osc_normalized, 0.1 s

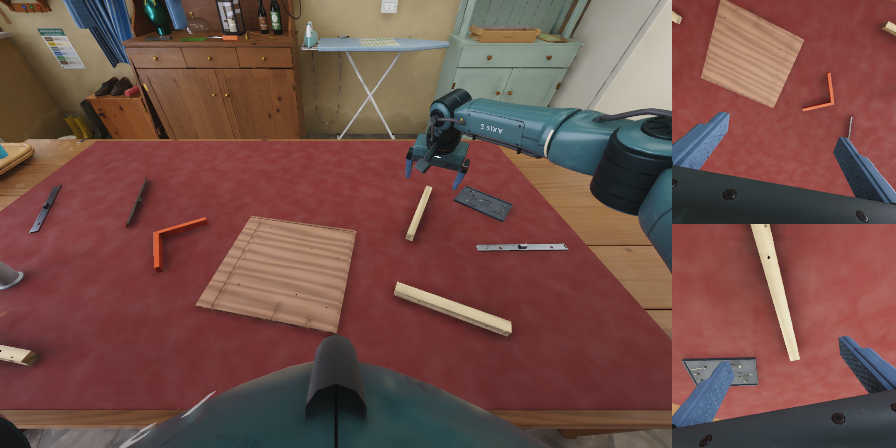R 676 -250 131, 28 -14 -95, 44 90 0, 110. L 523 258 481, 0 0 -100, 0 100 0, 110. Base. Head 0 45. Camera 111 0 526, 71 0 -71, 0 -100 0

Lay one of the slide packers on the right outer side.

[0.000, 0.000, 0.000, 0.000, 0.000, 0.000, -0.67, 0.000, 0.000, 0.000, 0.000, 0.000, 0.000, -1.00, 0.000, 0.000, 0.000, 0.000, 0.000]
